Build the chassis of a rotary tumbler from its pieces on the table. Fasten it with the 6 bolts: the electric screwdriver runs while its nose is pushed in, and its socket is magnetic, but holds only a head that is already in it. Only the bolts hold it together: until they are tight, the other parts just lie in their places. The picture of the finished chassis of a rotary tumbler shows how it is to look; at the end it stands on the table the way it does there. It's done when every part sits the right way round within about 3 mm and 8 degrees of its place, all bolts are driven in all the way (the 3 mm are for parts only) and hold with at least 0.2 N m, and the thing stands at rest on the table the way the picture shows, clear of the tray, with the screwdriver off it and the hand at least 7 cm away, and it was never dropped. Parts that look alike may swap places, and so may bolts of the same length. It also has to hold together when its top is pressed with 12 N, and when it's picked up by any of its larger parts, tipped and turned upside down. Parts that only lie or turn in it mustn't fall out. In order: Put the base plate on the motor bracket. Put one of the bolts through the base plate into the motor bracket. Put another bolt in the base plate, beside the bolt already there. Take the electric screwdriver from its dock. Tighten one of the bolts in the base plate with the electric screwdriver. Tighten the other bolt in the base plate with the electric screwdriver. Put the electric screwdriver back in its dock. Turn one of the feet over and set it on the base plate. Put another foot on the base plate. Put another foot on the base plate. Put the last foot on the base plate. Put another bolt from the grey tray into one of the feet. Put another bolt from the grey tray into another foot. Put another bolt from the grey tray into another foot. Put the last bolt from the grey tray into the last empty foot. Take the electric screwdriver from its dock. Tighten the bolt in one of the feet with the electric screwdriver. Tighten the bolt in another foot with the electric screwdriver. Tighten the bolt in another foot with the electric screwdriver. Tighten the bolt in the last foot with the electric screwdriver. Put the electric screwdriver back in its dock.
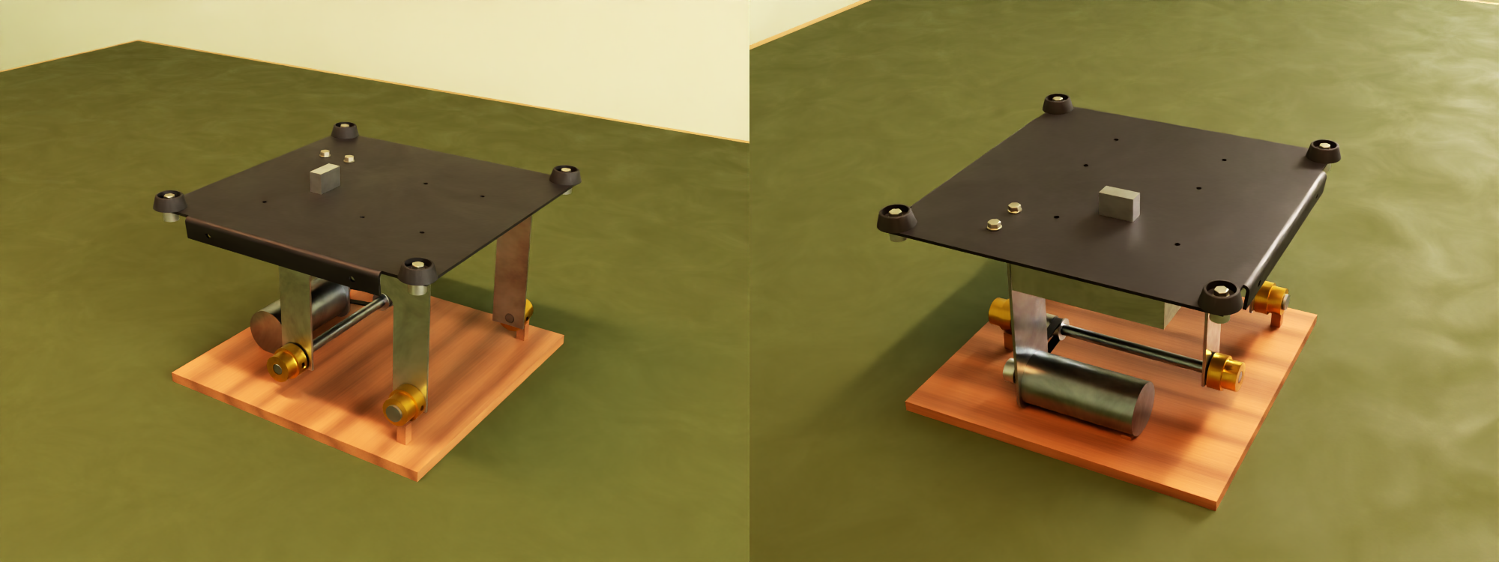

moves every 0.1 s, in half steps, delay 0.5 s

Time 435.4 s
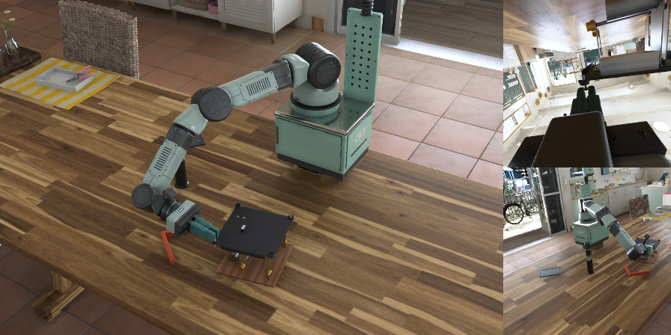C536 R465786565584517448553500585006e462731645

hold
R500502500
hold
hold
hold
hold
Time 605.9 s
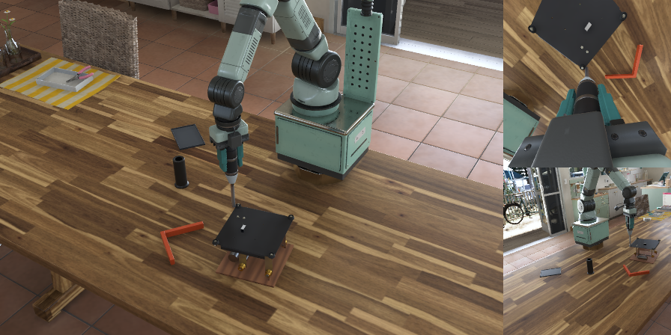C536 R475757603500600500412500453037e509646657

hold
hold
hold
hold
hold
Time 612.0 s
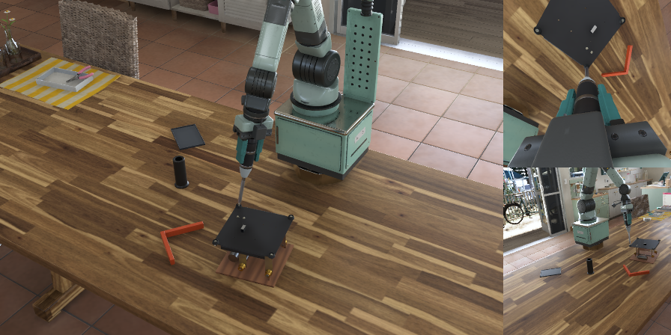C536 R487754606480598492414478454037e524639663

hold
R499500502
R498500501
R496502501
R496502499
R498504499
R500506500
R498510499
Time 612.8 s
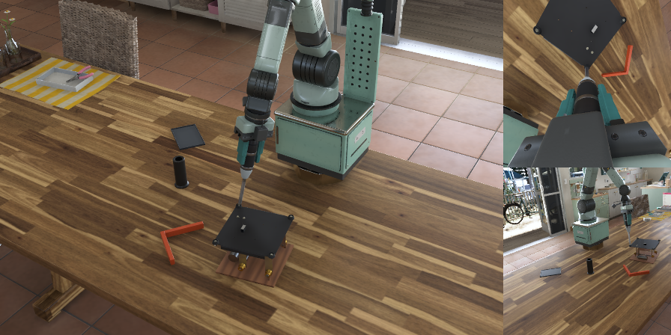C536 R487755606480598492414478454037e524640663

R498510499
R498510499500500500500
hold
hold
hold
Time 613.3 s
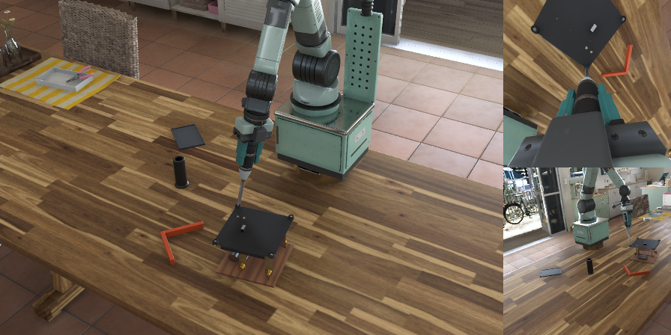C536 R486756606479597492414478454037e523640662

hold
R502504501
R498502499502500494500
R489500496504500487500
R480500492506500481500
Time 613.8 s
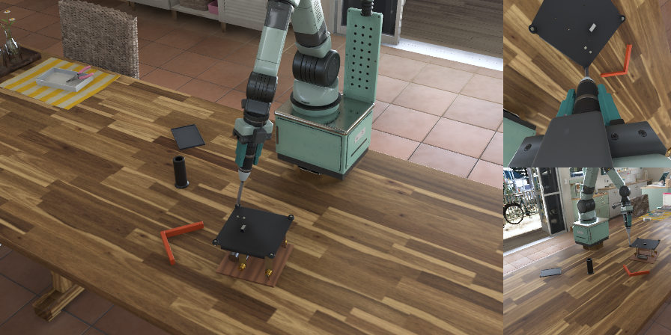C536 R486757606478597492414477454037e523640661

R476502490507500477500
R476502490507500477500
R480504492506500481500
R486506491504500487500
hold
hold
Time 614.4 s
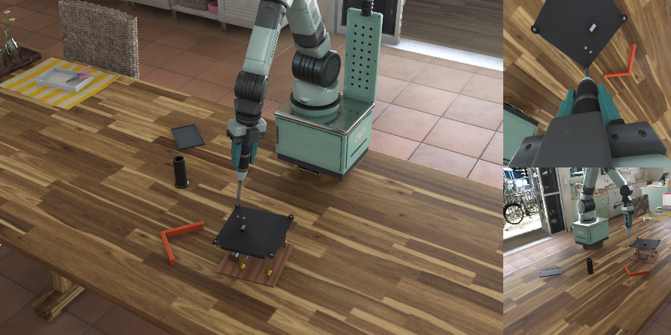C536 R483756605488599496413487453037e519641661

hold
R500504500
hold
hold
R502502499
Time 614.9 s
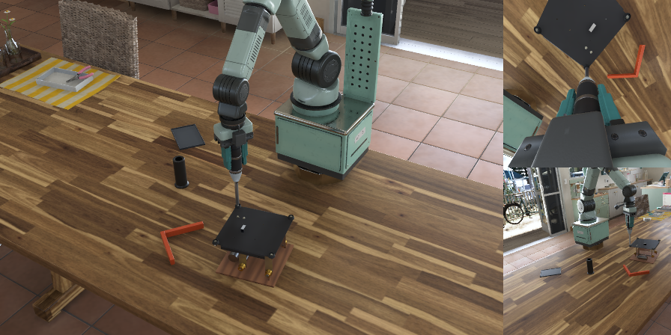C536 R478755603499600500412499453037e511645658

R502496501
R502488501
R502482499499500498500
R501476496
R503480490
R504488489
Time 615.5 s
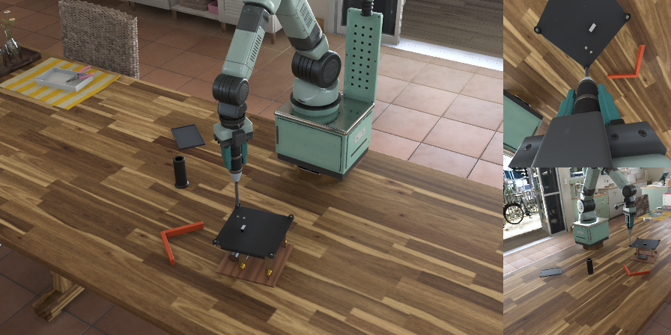C536 R478755603499600500412499453037e511645658

R503494490
hold
hold
hold
hold
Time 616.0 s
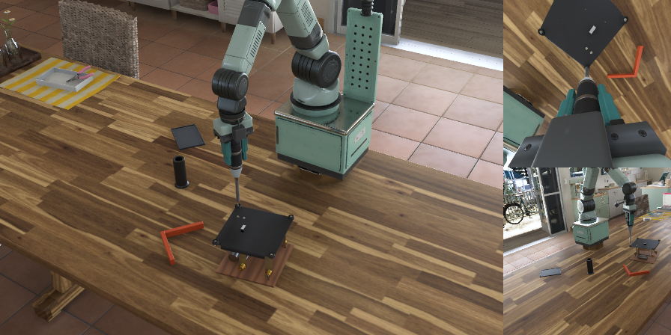C536 R479751602500600499412500453037e512644659

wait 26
R497498503499500498500
R488500511496500493500
R480504517493500489500
R477506520491500487500
R478506518490500486500
R480506517491500487500
R483508514495500490500
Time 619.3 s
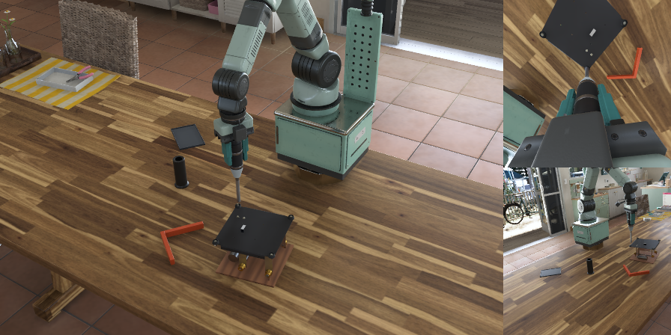C536 R479751602501600499412500453037e512644659

R491508508
R497506503499500498500
hold
R500500500
hold
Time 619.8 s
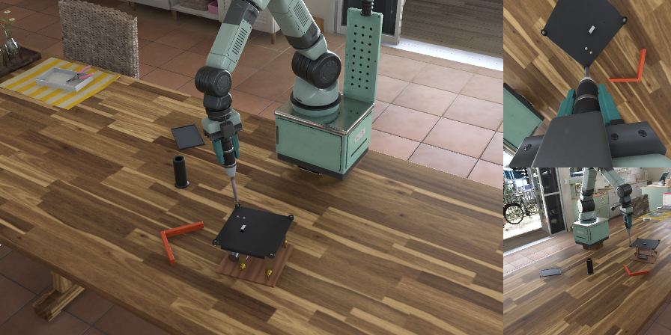C536 R474753606512599491412507453037e505645664

hold
hold
hold
R500498500
R501500498
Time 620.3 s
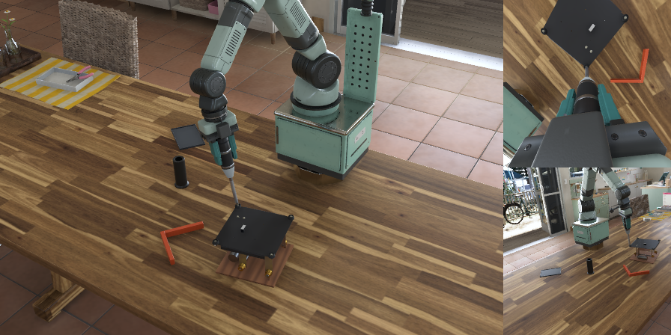C536 R472755607515598490412509453037e503646664

R502502499
R502504501
R500504500
R501506498
R502510499
R502512499
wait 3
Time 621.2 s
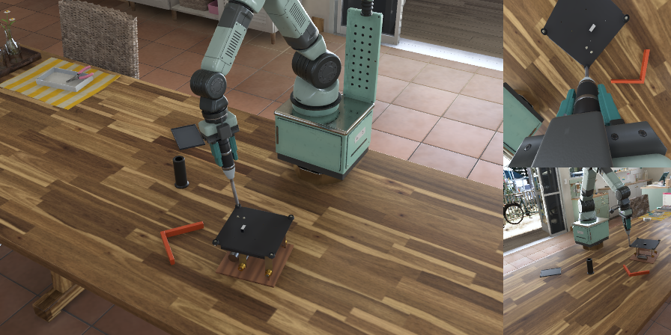C536 R473755607516598490412509452037e502647664

hold
hold
R500502500
R505502497503502505500
R512500493505502510500
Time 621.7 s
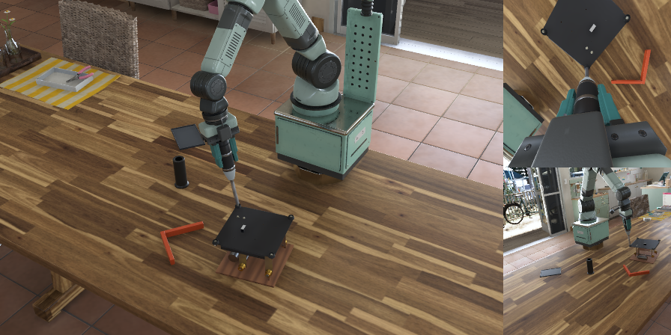C536 R473756607516598490413509452037e502647663

R516500490509500513500
R519500487510500516500
R518500489508500515500
R518502489507500512500
R512502493504500507500
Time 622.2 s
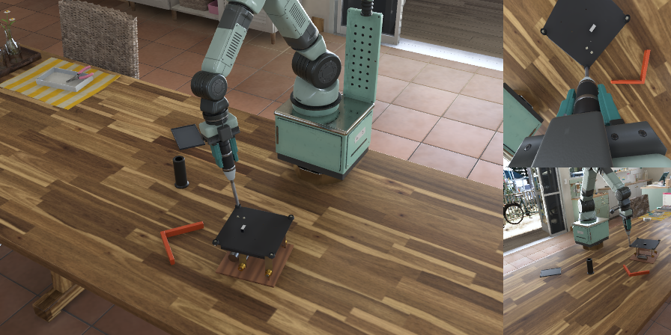C536 R473756607514599491412508453037e503647663

R506502495
hold
hold
hold
hold
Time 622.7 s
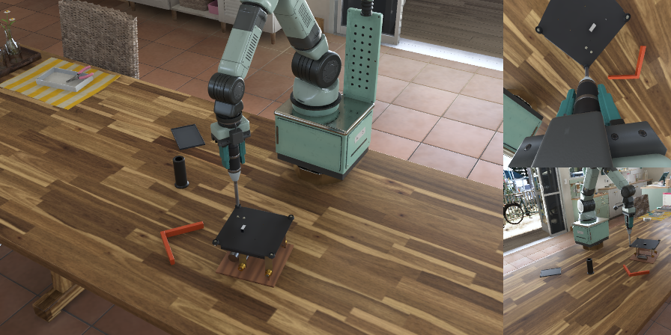C536 R478755604501600499412501453037e510645658

hold
R502504499498500499500
hold
hold
hold
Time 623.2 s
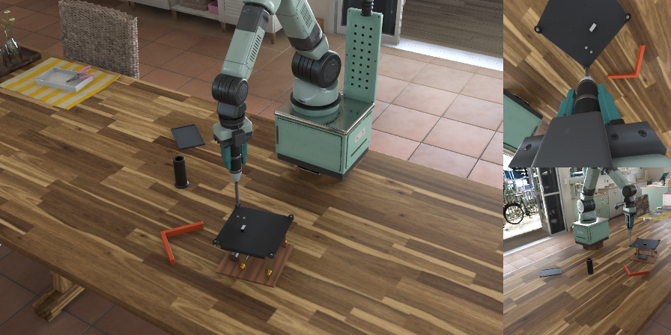C536 R478755603500600500412500453037e511645658

hold
R502502499
R503502497
hold
R505504497
